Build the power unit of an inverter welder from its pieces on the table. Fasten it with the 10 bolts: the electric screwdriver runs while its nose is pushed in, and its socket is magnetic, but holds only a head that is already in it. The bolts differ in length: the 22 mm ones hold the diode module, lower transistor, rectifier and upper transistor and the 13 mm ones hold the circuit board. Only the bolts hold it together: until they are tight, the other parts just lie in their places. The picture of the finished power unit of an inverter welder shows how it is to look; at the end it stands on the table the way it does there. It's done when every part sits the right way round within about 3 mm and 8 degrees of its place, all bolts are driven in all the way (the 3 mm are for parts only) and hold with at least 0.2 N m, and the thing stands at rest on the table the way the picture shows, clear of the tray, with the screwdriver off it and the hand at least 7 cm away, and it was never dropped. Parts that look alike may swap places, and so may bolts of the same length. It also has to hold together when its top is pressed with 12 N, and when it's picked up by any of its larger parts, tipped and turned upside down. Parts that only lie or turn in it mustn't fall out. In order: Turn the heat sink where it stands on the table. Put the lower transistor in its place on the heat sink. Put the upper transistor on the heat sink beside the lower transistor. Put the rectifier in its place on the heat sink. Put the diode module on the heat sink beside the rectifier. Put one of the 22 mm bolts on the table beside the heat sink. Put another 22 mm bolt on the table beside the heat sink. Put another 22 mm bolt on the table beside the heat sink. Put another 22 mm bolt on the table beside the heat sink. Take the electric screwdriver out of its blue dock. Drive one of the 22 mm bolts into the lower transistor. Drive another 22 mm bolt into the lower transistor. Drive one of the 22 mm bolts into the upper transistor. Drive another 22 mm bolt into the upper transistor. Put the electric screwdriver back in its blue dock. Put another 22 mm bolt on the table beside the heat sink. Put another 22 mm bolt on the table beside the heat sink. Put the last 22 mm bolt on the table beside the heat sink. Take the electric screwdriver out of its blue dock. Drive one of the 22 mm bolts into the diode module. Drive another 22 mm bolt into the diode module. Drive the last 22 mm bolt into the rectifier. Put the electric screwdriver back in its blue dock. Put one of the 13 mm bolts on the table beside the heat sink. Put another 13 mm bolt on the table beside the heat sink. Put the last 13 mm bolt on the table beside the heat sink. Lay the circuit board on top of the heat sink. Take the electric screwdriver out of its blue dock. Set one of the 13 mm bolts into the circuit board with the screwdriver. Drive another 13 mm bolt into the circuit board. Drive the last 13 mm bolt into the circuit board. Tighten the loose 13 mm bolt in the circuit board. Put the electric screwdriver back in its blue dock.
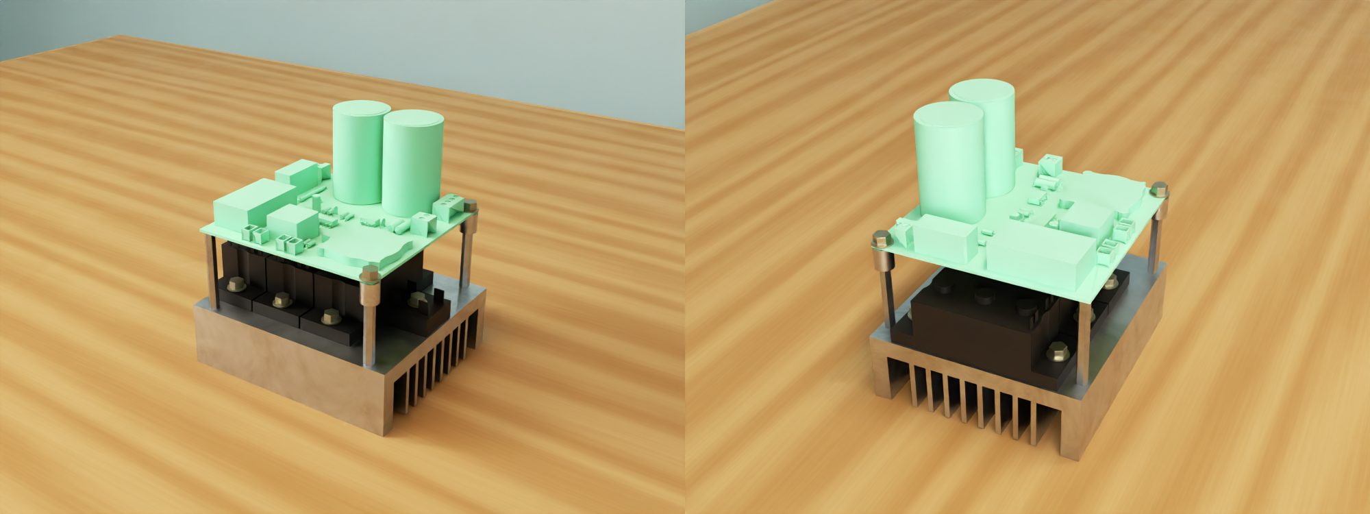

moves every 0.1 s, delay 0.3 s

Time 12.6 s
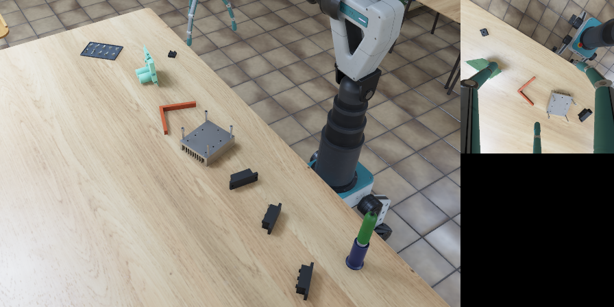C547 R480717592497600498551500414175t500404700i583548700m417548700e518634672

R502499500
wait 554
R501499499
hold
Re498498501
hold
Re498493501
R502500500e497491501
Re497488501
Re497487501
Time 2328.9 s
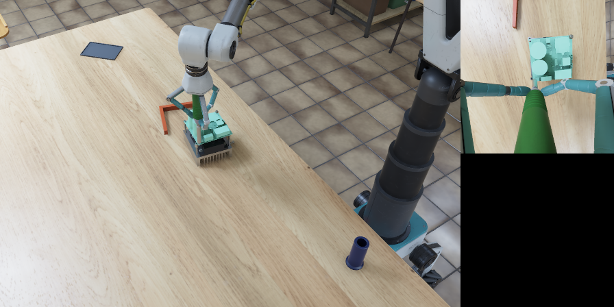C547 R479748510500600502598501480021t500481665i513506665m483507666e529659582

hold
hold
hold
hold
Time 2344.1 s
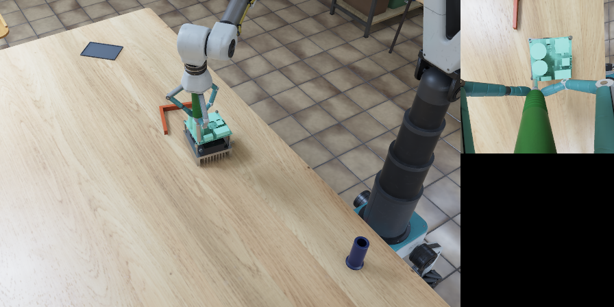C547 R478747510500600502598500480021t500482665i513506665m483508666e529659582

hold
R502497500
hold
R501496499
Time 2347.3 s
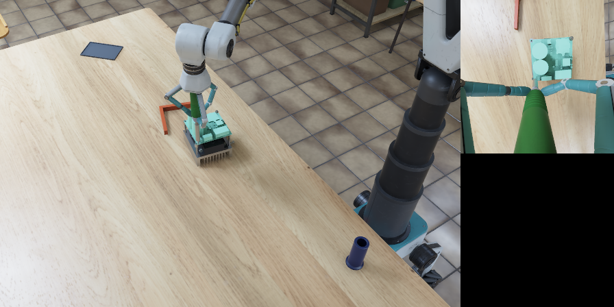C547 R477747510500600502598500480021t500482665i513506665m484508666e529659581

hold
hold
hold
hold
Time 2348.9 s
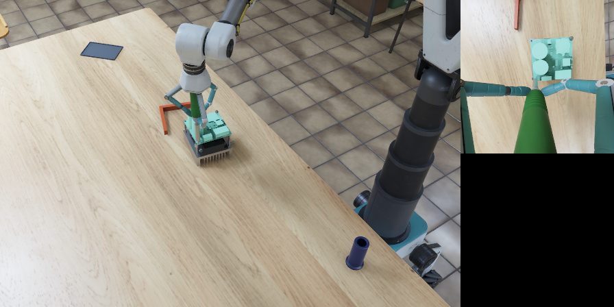C547 R477747510500600502598500480021t500482665i513506665m484508666e529659581

hold
hold
hold
hold
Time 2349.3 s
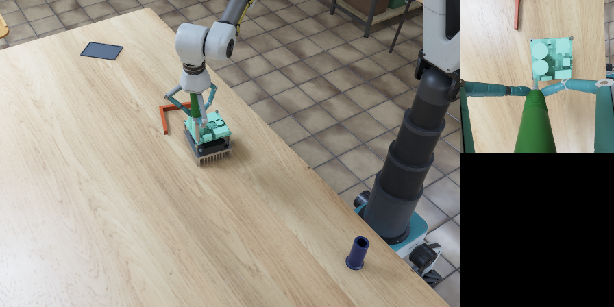C547 R477747510500600502598500480021t500482665i513506665m484508666e529659581

hold
hold
Rm522484483
hold
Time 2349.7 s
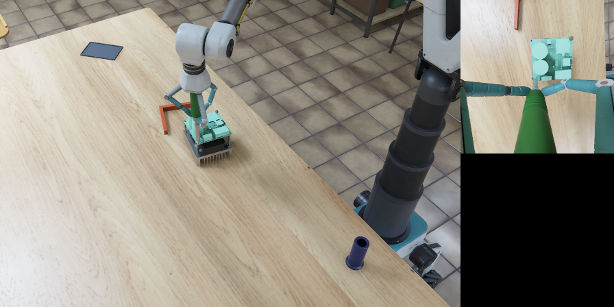C547 R477747510500600502598500480021t500482665i513506665m484508666e529659581

hold
hold
hold
hold
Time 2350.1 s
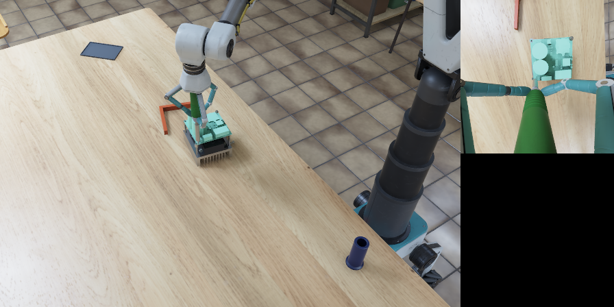C547 R477747510500600503598500480021t500482665i513506665m484508666e529659581

hold
hold
hold
hold
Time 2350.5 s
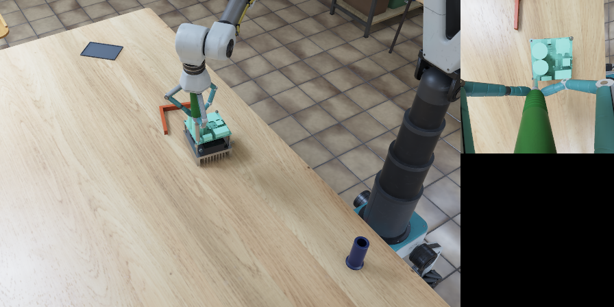C547 R477747510500600503598500480021t500482665i513506665m484508666e529659581

hold
hold
hold
hold
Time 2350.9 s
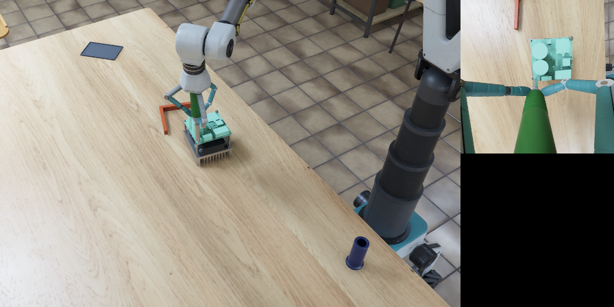C547 R477747510500600503598500480021t500482665i513506665m484508666e529659581

hold
hold
hold
hold
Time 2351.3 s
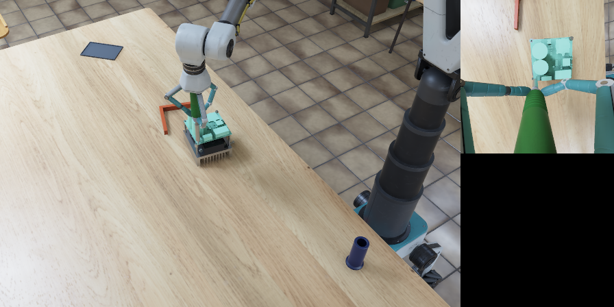C547 R477747510500600503598500480021t500482665i513506665m484508666e529659581

hold
hold
hold
hold
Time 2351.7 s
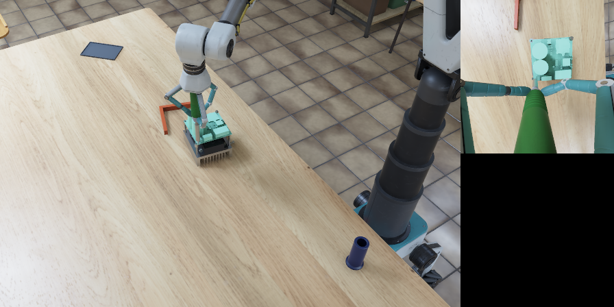C547 R477747510500600503598500480021t500482665i513506665m484508666e529659581

hold
hold
hold
hold
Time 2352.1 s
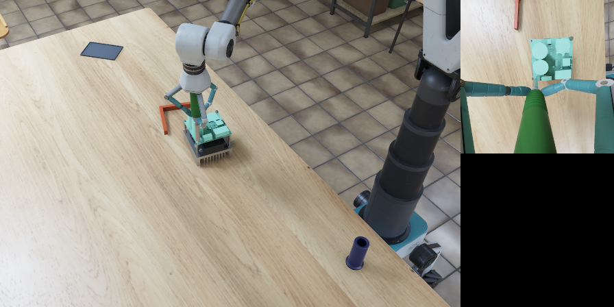C547 R477747510500600503598500480021t500482665i513506665m484508666e529659581

hold
hold
hold
hold
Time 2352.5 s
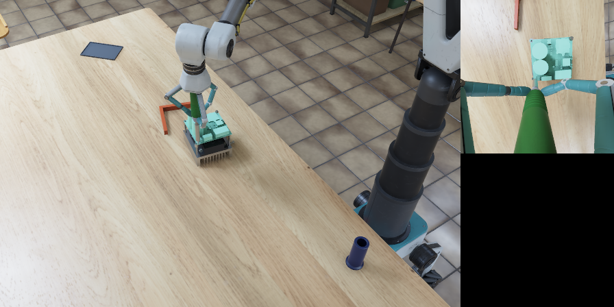C547 R477747510500600503598500480021t500482665i513506665m484508666e529659581

hold
hold
hold
hold
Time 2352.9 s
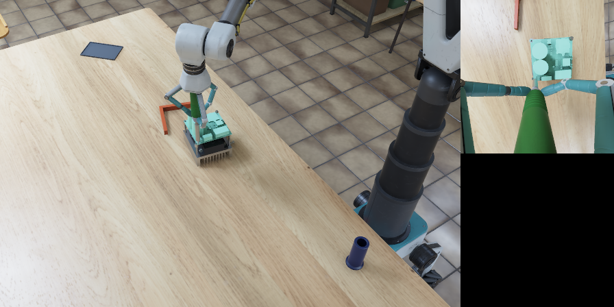C547 R477747510500600503598500480021t500482665i513506665m484508666e529659581

hold
hold
hold
hold
hold
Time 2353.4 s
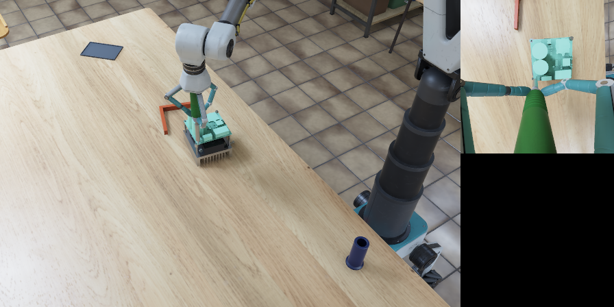C547 R477747510500600503598500480021t500482665i513506665m484508666e529659581

hold
hold
hold
hold
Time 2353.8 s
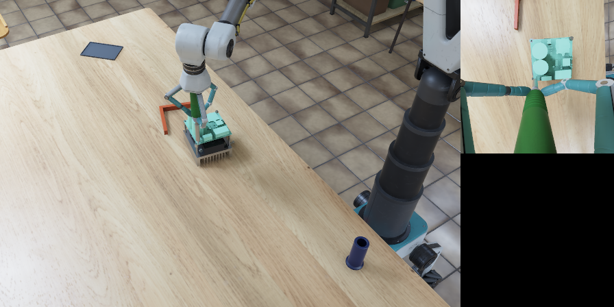C547 R477747510500600503598500480021t500482665i513506665m484508666e529659581

hold
hold
hold
hold
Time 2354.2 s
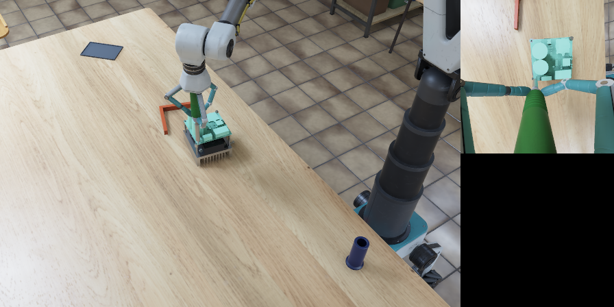C547 R477747510500600503598500480021t500482665i513506665m484508666e529659581

hold
hold
hold
hold
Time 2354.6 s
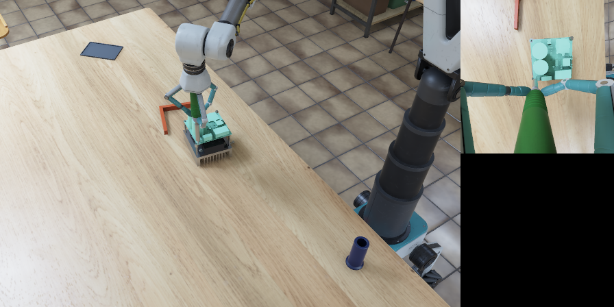C547 R477747510500600503598500480021t500482665i513506665m484508666e529659581

hold
hold
hold
Rm522485483
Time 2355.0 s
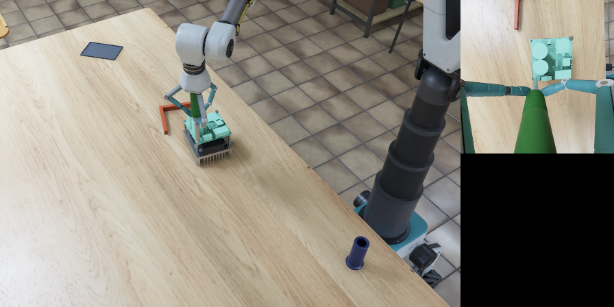C547 R477747510500600503598500480021t500482665i513506665m484508666e529659581

hold
hold
hold
hold
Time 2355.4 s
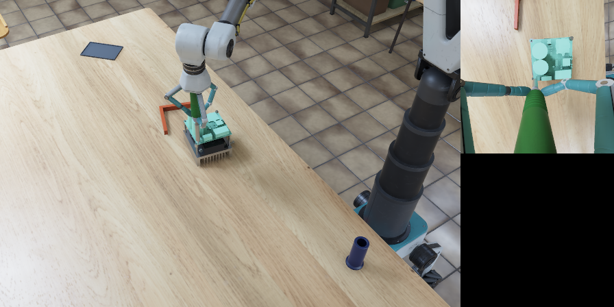C547 R477747510500600503598500480021t500482665i513506665m484508666e529659581

hold
hold
hold
hold
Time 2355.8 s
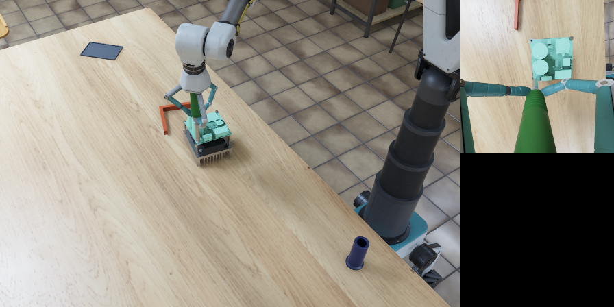C547 R477747510500600503598500480021t500482665i513506665m484508666e529659581

hold
hold
hold
hold
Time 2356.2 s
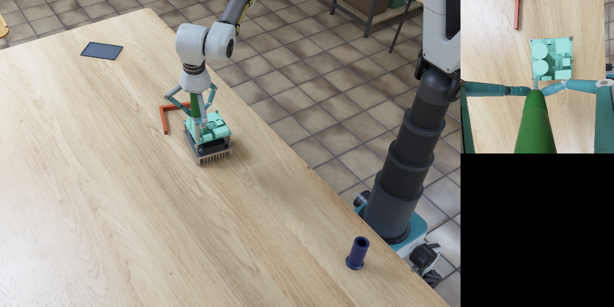C547 R477747510500600503598500480021t500482665i513506665m484508666e529659581

hold
hold
hold
hold
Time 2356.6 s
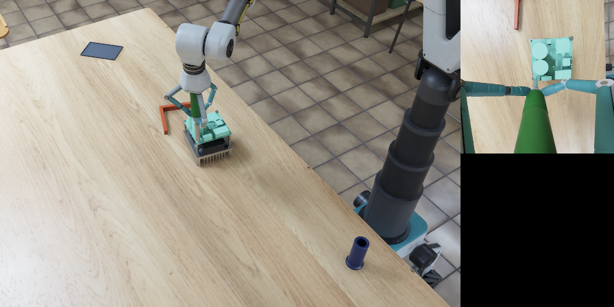C547 R477747510500600503598500480021t500482665i513506665m484508666e529659581

hold
R501498500
hold
R501498499
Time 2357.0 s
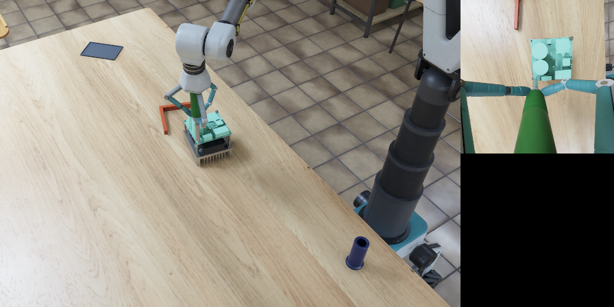C547 R477747510500600503598500480021t500482665i513506665m484508666e529659581

R501498499
R500498499
hold
R500498499
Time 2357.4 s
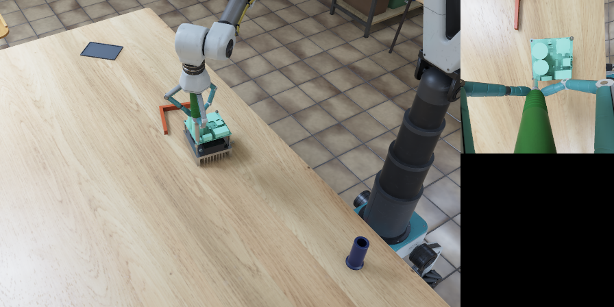C547 R477747510500600503598500480021t500482665i513506665m484508666e529659581

hold
R500498499
Rm522484483
R500498500
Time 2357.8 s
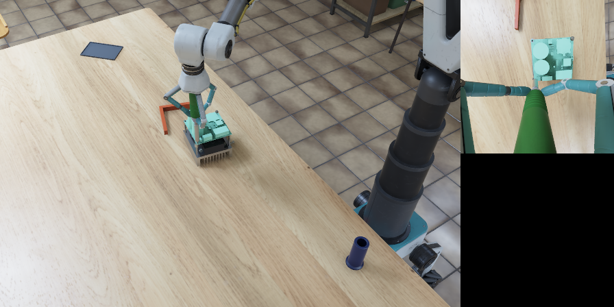C547 R477747510500600503598500480021t500482665i513506665m484508666e529659581

R500498500
R500497500500500501500
hold
hold
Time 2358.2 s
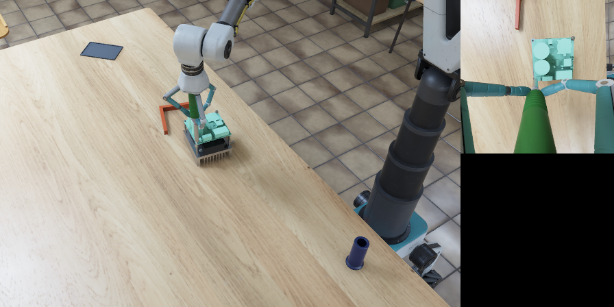C547 R476747509500600503598500480021t500482665i513507665m484508666e529659580

hold
hold
hold
hold
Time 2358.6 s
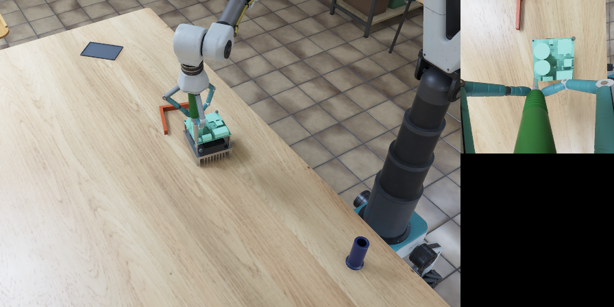C547 R476747509500600503598500480021t500482665i513507665m484508666e529659580

Rm521485484
hold
Rm522484483
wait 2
Rm521485484
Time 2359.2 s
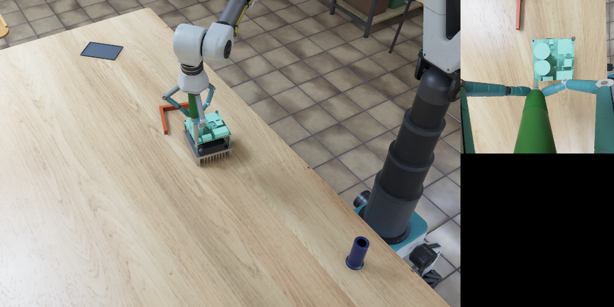C547 R476747509500600503598500480021t500482665i513507665m484508666e529659580

hold
Rm522484483
hold
hold
hold
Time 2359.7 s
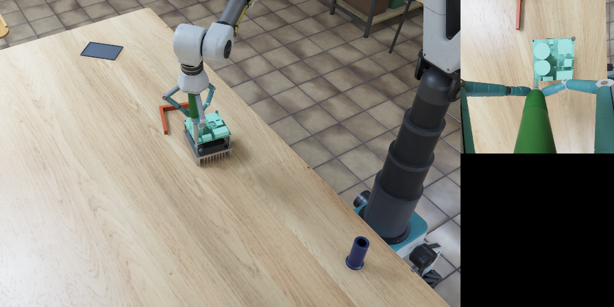C547 R476747509500600503598500480021t500482665i513507665m484508666e529659580

Rm521485484
Rm522484483
hold
Ri485491487
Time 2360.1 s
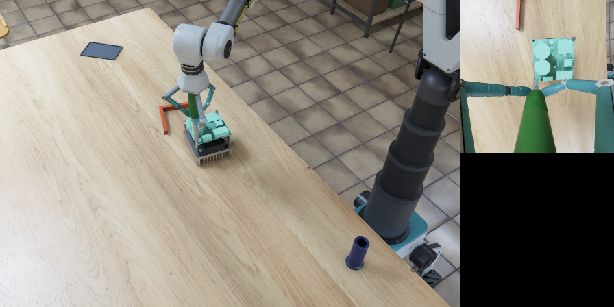C547 R476747509500600502598500480021t500482665i513507665m484508666e529659580

Rm521485484
hold
Rm522484483
hold
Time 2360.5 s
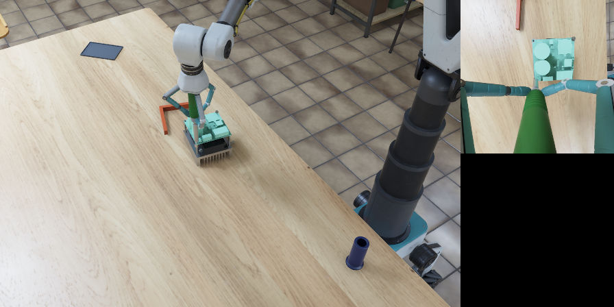C547 R476747509500600503598500480021t500482665i513507665m484508666e529659580

hold
hold
R501498500
hold
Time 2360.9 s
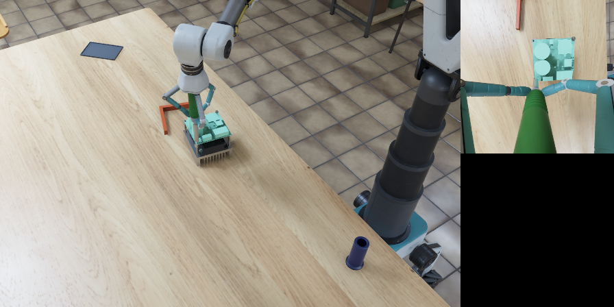C547 R476747509500600502598500480021t500482665i513507665m484508666e529659580

hold
hold
hold
hold
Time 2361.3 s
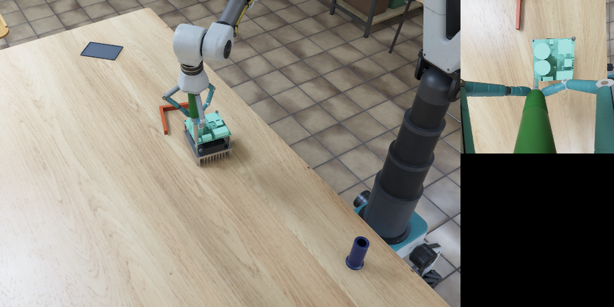C547 R476747509500600502598500480021t500482665i513507665m484508666e529659580

hold
hold
hold
hold
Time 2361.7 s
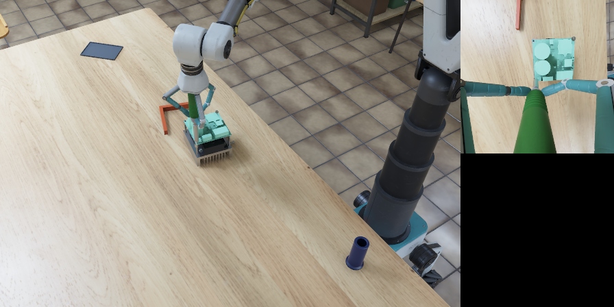C547 R476747509500600502598500480021t500482665i513507665m484508666e529659580

hold
hold
hold
hold
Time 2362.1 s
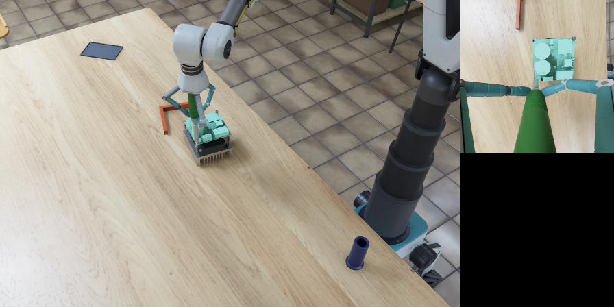C547 R476747509500600502598500480021t500482665i513507665m484508666e529659580

hold
hold
hold
hold
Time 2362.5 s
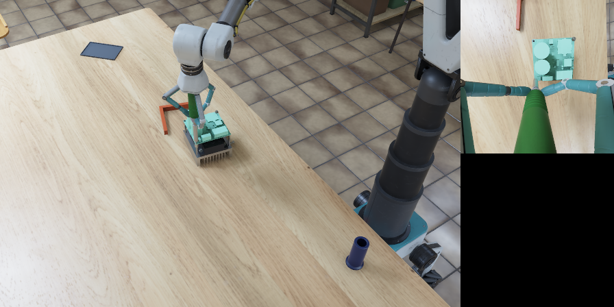C547 R476747510500600503598501480021t500482665i513507665m484508666e529659580

hold
hold
hold
hold
hold
hold
hold
hold
hold
hold
hold
hold
hold
hold
hold
hold
hold
hold
hold
hold
hold
hold
hold
hold
hold
hold
hold
hold
hold
Rm522484482
hold
hold
Rm522484483
hold
hold
hold
hold
hold
hold
Rm522484482
hold
hold
hold
hold
hold
hold
hold
hold
hold
hold
hold
hold
hold
hold
hold
hold
hold
hold
hold
hold
hold
hold
hold
hold
hold
hold
hold
hold
hold
hold
hold
hold
hold
hold
hold
hold
hold
Rt500516491
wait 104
Rt500516492
hold
hold
hold
hold
Rt500516491
hold
hold
hold
hold
hold
hold
hold
hold
hold
hold
hold
hold
Ri485491487
hold
hold
hold
hold
hold
hold
hold
hold
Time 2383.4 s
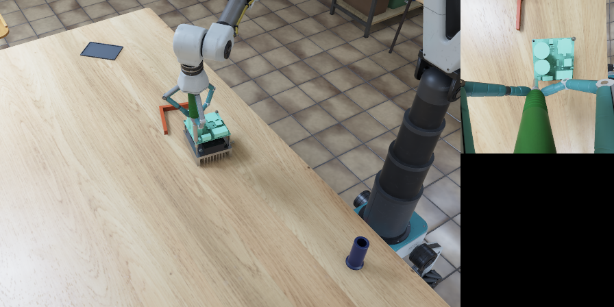C547 R476747510500600503598501480021t500482665i513506665m484508666e529659580

hold
hold
hold
hold
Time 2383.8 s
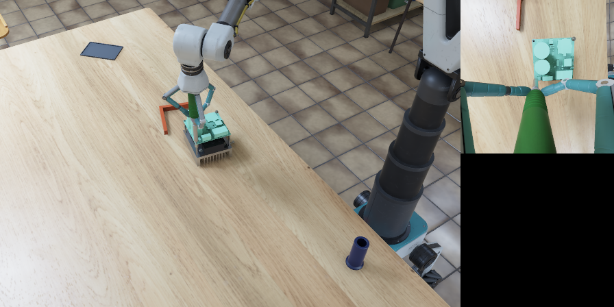C547 R476747510500600503598501480021t500482665i513506665m484508666e529659580

hold
hold
hold
hold
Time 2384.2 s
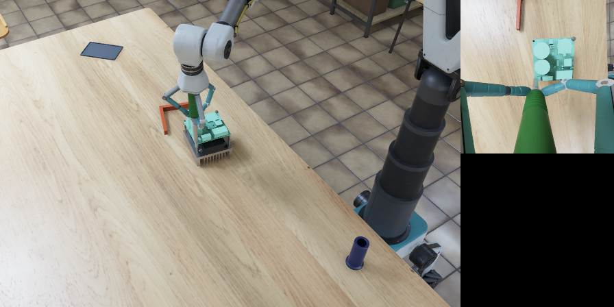C547 R476747510500600503598501480021t500482665i513506665m484508666e529659580

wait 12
R502498500
R502499500
R502500500
R501501499
R501501499
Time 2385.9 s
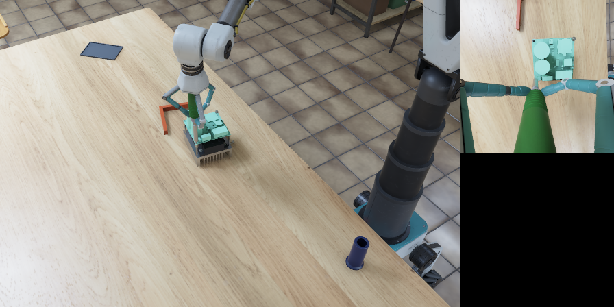C547 R476747510500600503598501480021t500482665i513506665m484508666e529659580

R501501499
R502500500
R502500500
hold
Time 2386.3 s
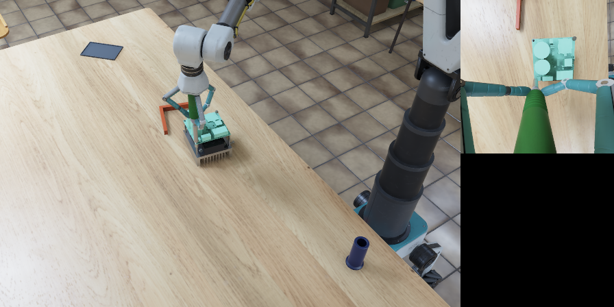C547 R476748509500600503598501480021t500482665i513506665m484508666e529660580

hold
hold
hold
hold
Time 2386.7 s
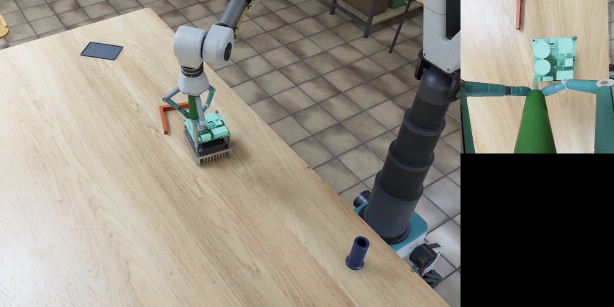C547 R476748509500600503598501480021t500482665i513506665m484508666e529660580

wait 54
Rm522483482
Ri485492488
hold
hold
hold
Rm522484483
hold
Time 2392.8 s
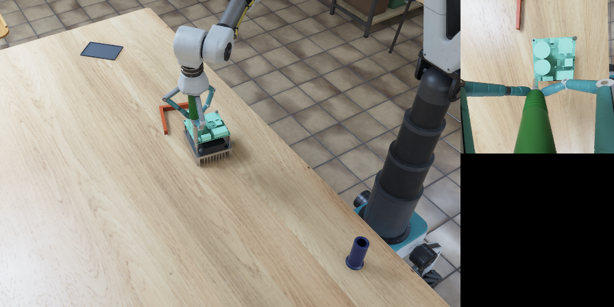C547 R476748509500600503598501480021t500482665i513507665m484508666e529660580

Rm522484482
hold
hold
Ri485491488
hold
Rt500517491
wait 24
Rt500517490
hold
hold
hold
hold
hold
hold
hold
hold
hold
hold
hold
R502501500
hold
R502502500500501500500
hold
hold
Rm522484483
R503502500500501500500
hold
R502502500m522484482
hold
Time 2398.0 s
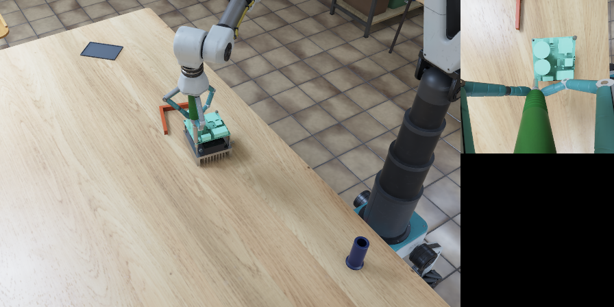C547 R476749509499600503598501479021t500482665i513506665m484508666e529660580

R502502500500501500500
Rm522484483
hold
R502502500
